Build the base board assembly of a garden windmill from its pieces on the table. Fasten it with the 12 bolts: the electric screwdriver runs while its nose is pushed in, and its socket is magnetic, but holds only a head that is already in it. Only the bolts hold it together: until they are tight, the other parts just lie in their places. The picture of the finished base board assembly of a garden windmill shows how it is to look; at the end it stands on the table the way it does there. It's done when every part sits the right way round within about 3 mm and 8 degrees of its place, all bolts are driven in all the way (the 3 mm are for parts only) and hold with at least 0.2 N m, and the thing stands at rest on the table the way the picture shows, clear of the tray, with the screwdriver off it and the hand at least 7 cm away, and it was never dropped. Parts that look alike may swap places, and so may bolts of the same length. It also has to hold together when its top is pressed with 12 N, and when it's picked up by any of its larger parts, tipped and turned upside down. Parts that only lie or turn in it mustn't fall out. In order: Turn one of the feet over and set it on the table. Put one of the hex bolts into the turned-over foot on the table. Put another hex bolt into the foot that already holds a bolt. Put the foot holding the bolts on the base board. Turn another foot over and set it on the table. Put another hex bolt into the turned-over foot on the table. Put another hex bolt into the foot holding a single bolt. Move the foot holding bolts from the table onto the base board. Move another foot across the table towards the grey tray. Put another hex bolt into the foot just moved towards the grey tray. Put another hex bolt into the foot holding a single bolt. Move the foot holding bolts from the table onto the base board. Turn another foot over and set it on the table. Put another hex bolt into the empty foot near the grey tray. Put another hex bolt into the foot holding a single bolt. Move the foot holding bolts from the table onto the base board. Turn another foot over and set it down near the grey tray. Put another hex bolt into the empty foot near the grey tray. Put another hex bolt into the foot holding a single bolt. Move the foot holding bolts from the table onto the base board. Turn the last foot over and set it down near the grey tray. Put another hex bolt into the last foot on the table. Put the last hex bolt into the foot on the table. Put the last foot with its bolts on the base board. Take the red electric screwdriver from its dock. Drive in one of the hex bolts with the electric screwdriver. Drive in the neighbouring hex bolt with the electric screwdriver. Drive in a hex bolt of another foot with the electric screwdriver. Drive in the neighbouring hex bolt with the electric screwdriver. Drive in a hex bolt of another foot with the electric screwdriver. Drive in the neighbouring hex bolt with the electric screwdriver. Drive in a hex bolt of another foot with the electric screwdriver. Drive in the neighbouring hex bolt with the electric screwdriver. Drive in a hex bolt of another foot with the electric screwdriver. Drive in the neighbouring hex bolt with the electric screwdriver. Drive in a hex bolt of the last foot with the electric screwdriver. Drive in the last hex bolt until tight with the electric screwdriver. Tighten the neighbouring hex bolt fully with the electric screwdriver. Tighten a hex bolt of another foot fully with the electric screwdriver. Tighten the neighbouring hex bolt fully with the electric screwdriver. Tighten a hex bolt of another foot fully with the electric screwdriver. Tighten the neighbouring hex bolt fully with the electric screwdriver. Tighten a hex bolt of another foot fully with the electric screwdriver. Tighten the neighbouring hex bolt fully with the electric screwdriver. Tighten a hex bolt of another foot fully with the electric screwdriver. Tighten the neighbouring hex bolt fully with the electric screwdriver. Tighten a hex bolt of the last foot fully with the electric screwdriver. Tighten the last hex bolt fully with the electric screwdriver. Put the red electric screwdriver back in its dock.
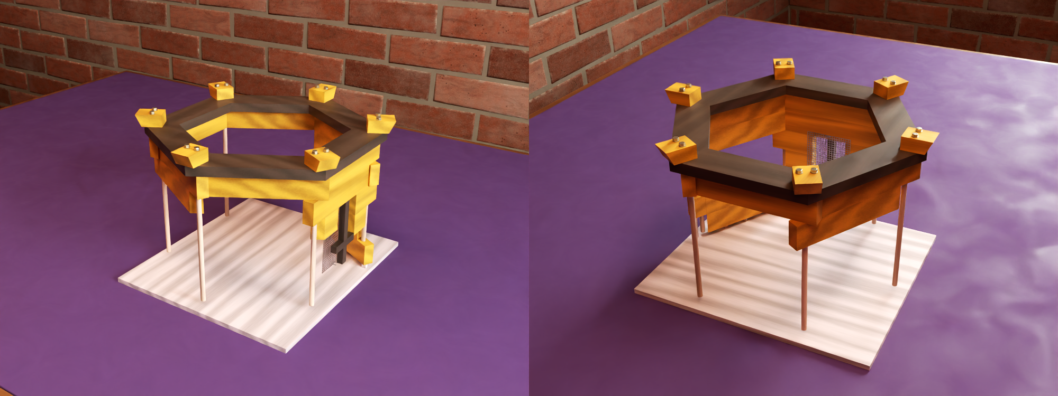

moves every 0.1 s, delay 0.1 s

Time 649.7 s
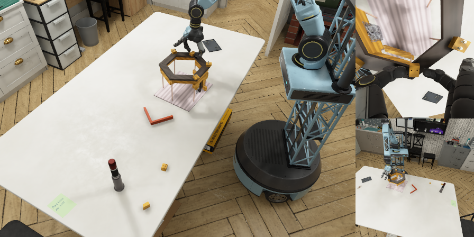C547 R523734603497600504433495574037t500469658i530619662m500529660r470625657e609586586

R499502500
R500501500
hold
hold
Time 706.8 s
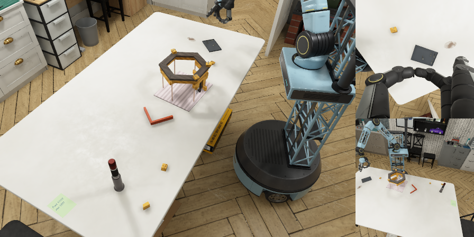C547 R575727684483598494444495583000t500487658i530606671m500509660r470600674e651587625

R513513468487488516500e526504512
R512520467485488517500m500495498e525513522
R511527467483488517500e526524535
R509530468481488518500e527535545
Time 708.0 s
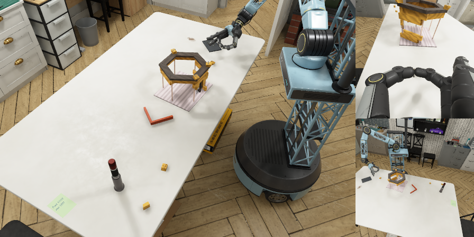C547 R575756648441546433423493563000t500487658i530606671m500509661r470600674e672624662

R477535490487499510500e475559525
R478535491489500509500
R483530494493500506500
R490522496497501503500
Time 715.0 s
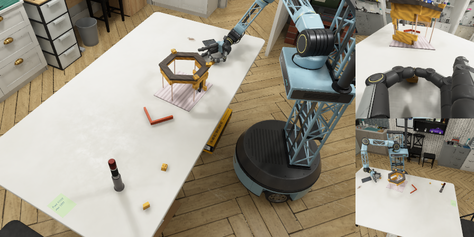C547 R561776646437522426423492563000t500487658i530606671m500509661r470600674e659661676

hold
R500500500m500496498
hold
hold
hold
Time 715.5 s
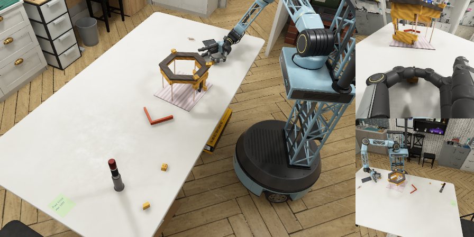C547 R561776646437522426423492563000t500489657i530606671m500506659r470600674e659661676

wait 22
R500497502t500502499i500505496m500497498r500501499
R500493506501499499500i500506496m500498499r500503499
R500490511502495498500i500507495r500505498
R500491517505489497500t500501500i500508494r500505497
R499493520507485496500i500506495r500505497
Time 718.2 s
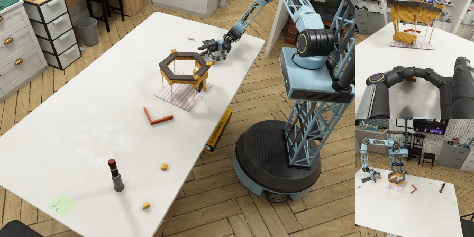C547 R562774648439524425421492561000t500489657i530609670m500506660r470603672e658658675

R498494520507484495500i500506495r500505497
R498495517507484496500i500507495r500505497
R499496515508484497500
R499496514508484497500m500499499r500502498
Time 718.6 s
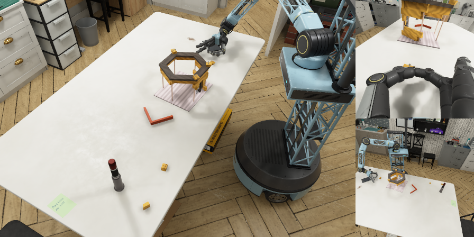C547 R562772656458535416410492542000t500489657i530611669m500506660r470609669e646654672

R499496513508485497500i500504497r500502499
R499497512508485498500r500502499
R499497512508485498500
R498498511508484498500m500498499
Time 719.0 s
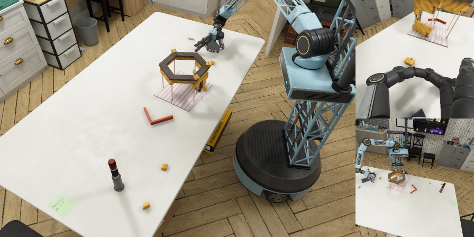C547 R562770662478546414403492521000t500489657i530617664m500507660r470612667e635653668

R498498511508484499500r500500499
R499498511508485500500
R499497511509485500500r500501499
R499498510509485500500
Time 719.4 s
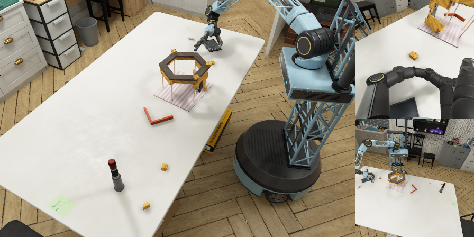C547 R562770667497556417400492499000t500489657i530617663m500507660r470611667e626653665

R499498510508485501500
R499498511508485502500
R499497510508484502500
R498497509508484502500
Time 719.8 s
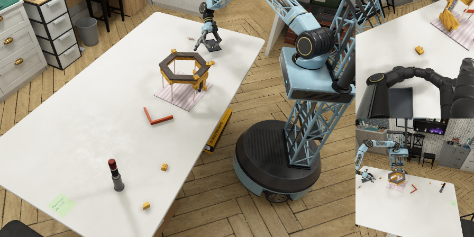C547 R562769672513565425403492477000t500489657i530617663m500507660r470613666e619651661

R499498509508484503500
R500499510508484503500
R500498510508484504500
R499498510508484505500
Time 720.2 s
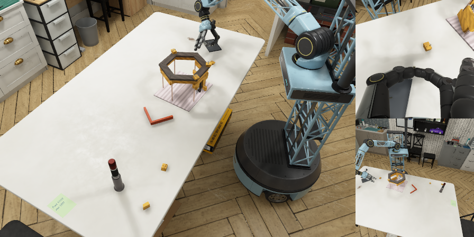C547 R562769676526574438411492454000t500489657i530617663m500507660r470613666e614648657

R500497511508483505500
R500498511508482506500
R500498511508482507500
R501499512508481508500
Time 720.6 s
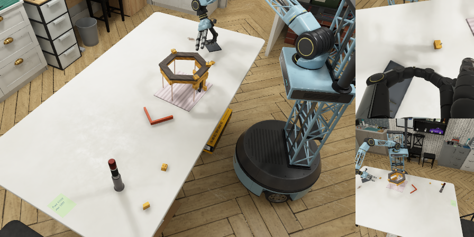C547 R562768681533582453426492433000t500489657i530617663m500506660r470613666e611643654

R501499513508481508500
R501500513507480509500
R501500513506480510500
R501500515505480510500
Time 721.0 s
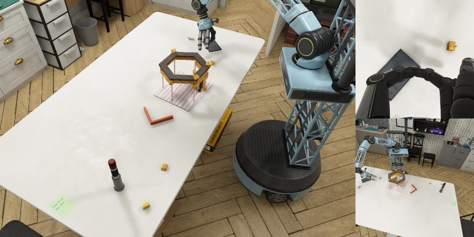C547 R563768687533590472448493415000t500489657i530617663m500506660r470613666e613635651

R501501516504480510500
R501502515504480511500
R503504515503480511500
R502505515502481511500
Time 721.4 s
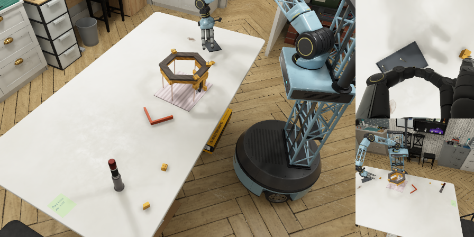C547 R563769694526596486477492403000t500489657i530617663m500506660r470613666e618630651

R502509515501481511500
R502512513500482511500
R501515510499482511500
R501516507499484509500
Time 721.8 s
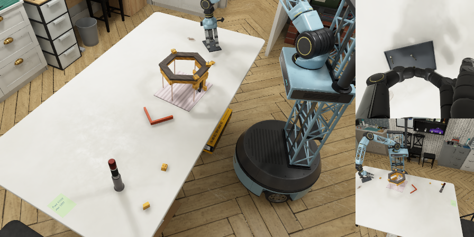C547 R563772700513599493506493400000t500489657i530617663m500506660r470613666e627629655

R500515503499488507500
R500512501499491506500
R501510500499494504500
R502507500500496503500
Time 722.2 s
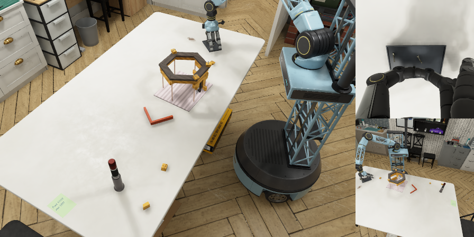C547 R563779702504600494526493404000t500489657i530617663m500506660r470613666e633633660

R500506499
R500504499
R500503500
R500502500
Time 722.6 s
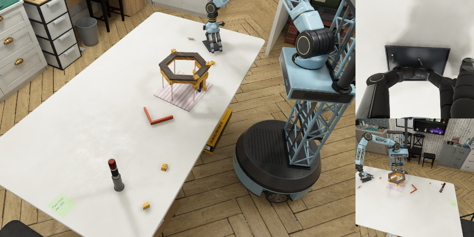C547 R564782702502600494529493405000t500489657i530617663m500506660r470613666e635634661

hold
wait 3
Rm500499500
hold
Rt500499500m500501500
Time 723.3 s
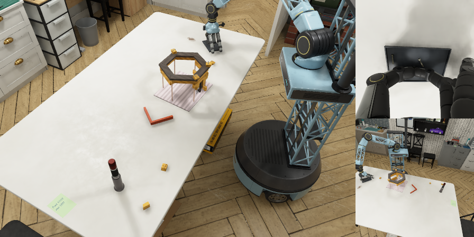C547 R564782702502600494529493405000t500489657i530617663m500506660r470613666e635635661

hold
Rt500498500m500502500
Rt500497500i500502499m500504500r500503498
Rt500494500i500504496m500507500r500507495
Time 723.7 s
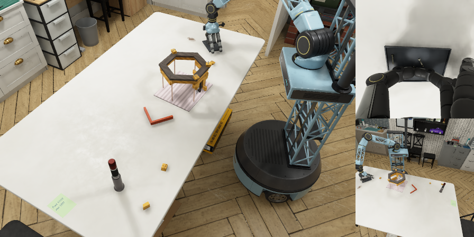C547 R564782702502600494529493405000t500488658i530617663m500507660r470613666e635635661

Ri500506495m500507500r500509493
Rt500497500i500505496r500508494
Rr500505496
Ri500504496r500503497
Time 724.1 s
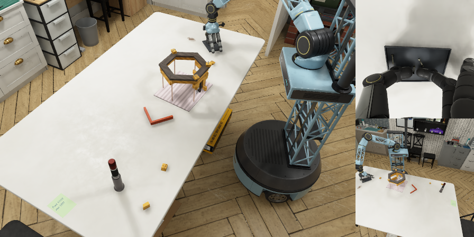C547 R564782702502600494529493405008t500483658i530621661m500514660r470621660e635635661

hold
hold
hold
hold
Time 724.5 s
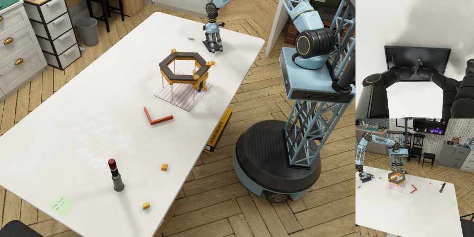C547 R564782702502600494529493405009t500483657i530624657m500515660r470624657e635635661

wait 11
R500499500
R500494500
R499489500
R498484499501500500500
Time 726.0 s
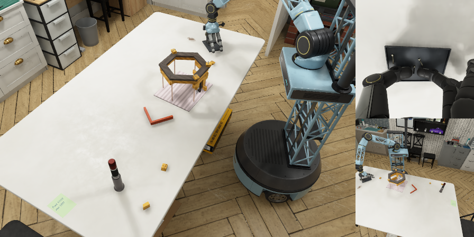C547 R564781702502600494529493405009t500483658i530625657m500515660r470624657e635634661

R498481499502500500500
R498482500502500501500
R498487500502500501500
hold
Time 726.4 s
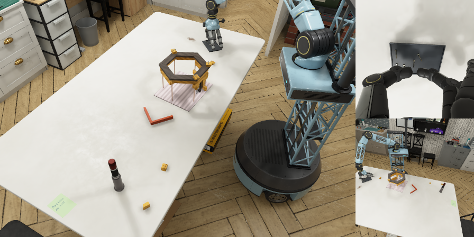C547 R563773702501600496529496404009t500483658i530625657m500515660r470624657e636628658

R499498500
R500500500
hold
hold
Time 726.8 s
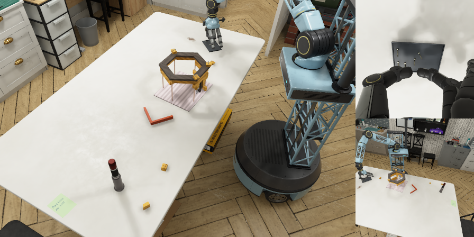C547 R562773702501600497529497404009t500483658i530625657m500515660r470624657e636627657

hold
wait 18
R502505500
R505510500499501499500
R506513501498501499500
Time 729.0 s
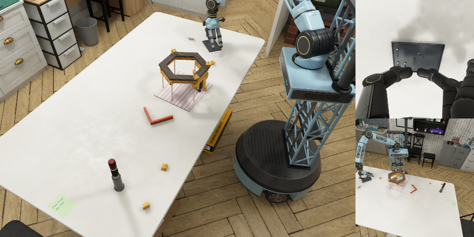C547 R563773702501600497529497404009t500483658i530625657m500515660r470624657e636628658

R505513502498501500500
R504512501499501500500
R503510501499501500500
R501508500
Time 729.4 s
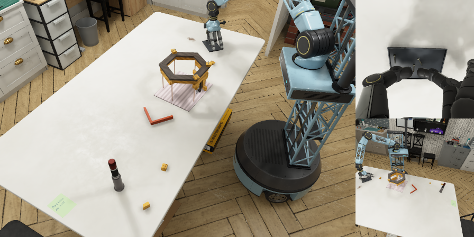C547 R565779702501600494528494404009t500483658i530625657m500515660r470624657e636632660

R501506500
R500504500
R500503500
R501503500
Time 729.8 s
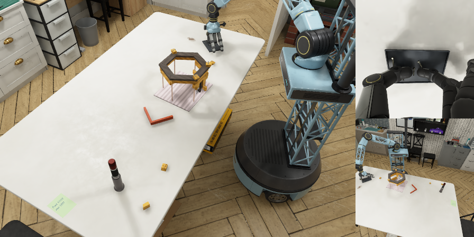C547 R565782702501600494527494404009t500483658i530625657m500515660r470624657e636634661

hold
R500501500
hold
R500500500499500499500
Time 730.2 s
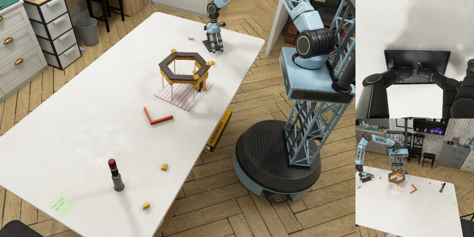C547 R565782702501600494527494404009t500483658i530625657m500515660r470624657e636634661

hold
R500500500500500500500
hold
hold
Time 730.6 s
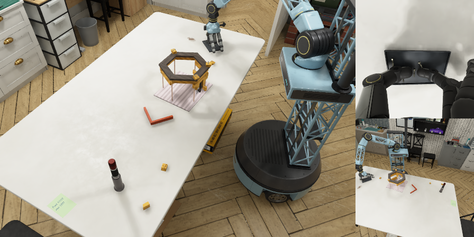C547 R565783703502600493527493404009t500483658i530625657m500515660r470624657e635635661

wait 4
Rt500501500m500499500
Rt500504500m500496500
Rt500505500m500495500
Rm500495500
Rt500504500m500495500
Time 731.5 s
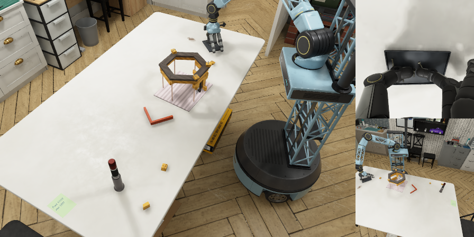C547 R565783703502600493527493404002t500486658i530625657m500511660r470624657e635635661

Rt500504500m500496500
Rt500500499i500499501m500498499r500499501
Ri500495505m500497498r500496504
Ri500493506r500494505
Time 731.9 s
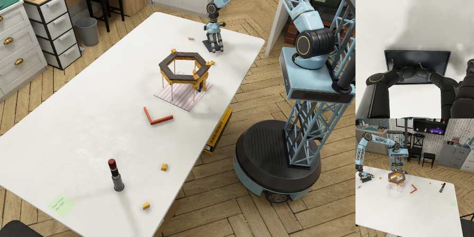C547 R565783703502600493527493404000t500488658i530625657m500510661r470624657e636635661

Rt500502499i500493506m500497498r500492506
Rr500492506
Ri500495504r500494505
Rr500495504
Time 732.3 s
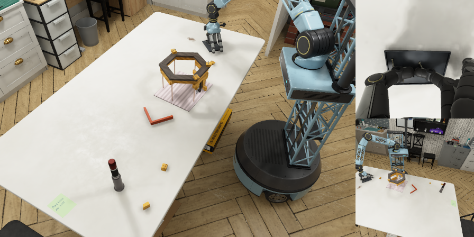C547 R565783703502600493527493404000t500487658i530617663m500509660r470616664e635635661

hold
hold
hold
R500499500t500503499i500499500m500495498r500498501
R500495500t500504498i500498502r500495503
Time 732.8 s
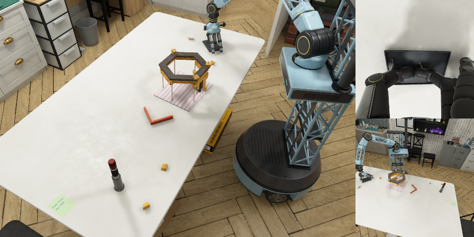C547 R565783703502600493527493404000t500487658i530614666m500509660r470611667e635635661

R500491500i500495503r500494504
R500489499i500494504m500495497r500493504
R500490500i500496503r500494503
R500493500i500495503
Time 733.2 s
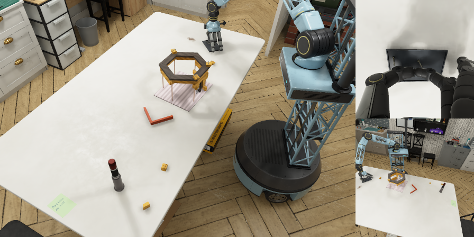C547 R565779702502600493527493404000t500487658i530608670m500509660r470604672e636633660

Ri500497502r500497501
Rt500503498i500499500
Ri500499500r500499501
hold
Ri500497502
Ri500496502
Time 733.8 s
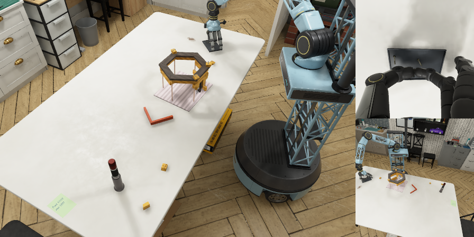C547 R565778702502600493527493404000t500487658i530604672m500509660r470600674e637632660

hold
Ri500498501
Ri500499500
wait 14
R500497498500501500500
R500493494500503499500
R499489487501508496500
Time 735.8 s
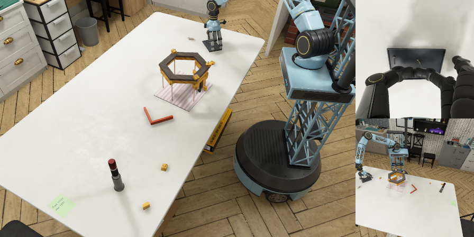C547 R565777702502600493526493404000t500487658i530600674m500509660r470600674e637631660

R498487479502514492500
R497488474502519489500
R497489474501522487500
R498491477499523486500
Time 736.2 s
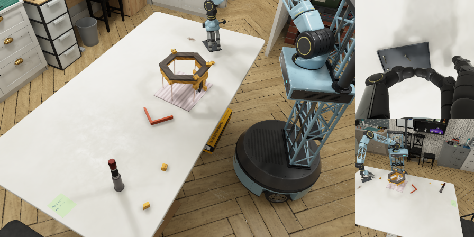C547 R565772693512599494504493400000t500487658i530600674m500509660r470600674e629625653

R498492478498524486500
R498493479497525486500
R498493479495525486500
R497493481494525487500
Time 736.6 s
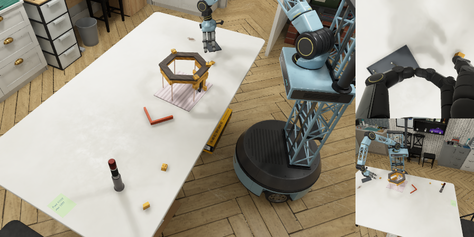C547 R564769684527595484467493406000t500487658i530600674m500509660r470600674e618625647

R498494483493524487500
R499495484492524488500
R499496484491523489500
R500495485491522491500
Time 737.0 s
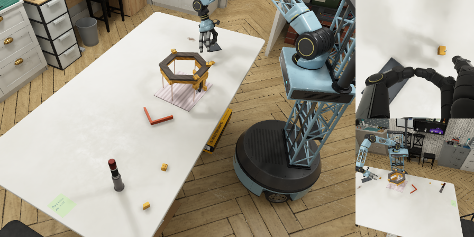C547 R564766676533587464435493424000t500487658i530600674m500509660r470600674e612631648

R501495486490521492500
R501495487490521493500
R500496487490520494500
R500496487490520495500
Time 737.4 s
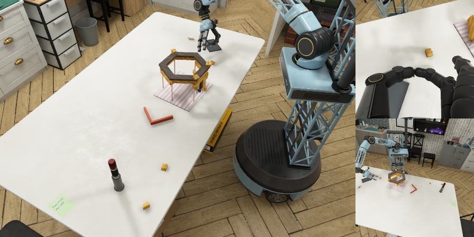C547 R563764670528577443415493448000t500487658i530600674m500509660r470600674e612636651

R501496487490519496500
R502497487489519497500
R502497487489519497500
R502498488490518498500
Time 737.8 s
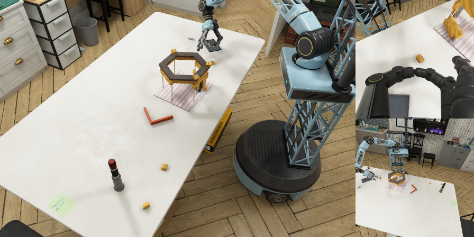C547 R563762663512565425403493478000t500487658i530600674m500509660r470600674e619640657

R502498487490518499500
R502499486489519500500
R502499486489519501500
R502500486490518501500
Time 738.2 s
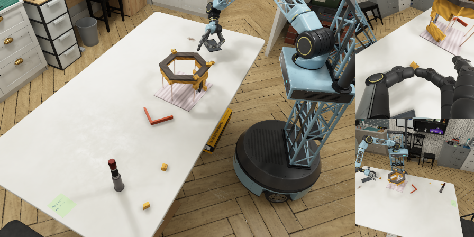C547 R563761658495555417400493502000t500487658i530600674m500509660r470600674e625640660

R501500484490518502500
R501502483490519503500
R502504484490519503500
R502508483490519504500
